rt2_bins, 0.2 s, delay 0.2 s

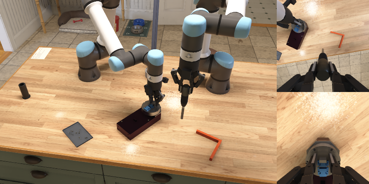R 367 48 102, 0 0 -100, 62 79 0, 30. L 564 195 365, 0 0 -100, 18 98 0, 30. Camera 1408 142 1025, -76 -13 -64, -16 99 -1

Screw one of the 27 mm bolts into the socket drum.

0 128 125 138 129 128 131 164 128 128 128 128 128 128 255
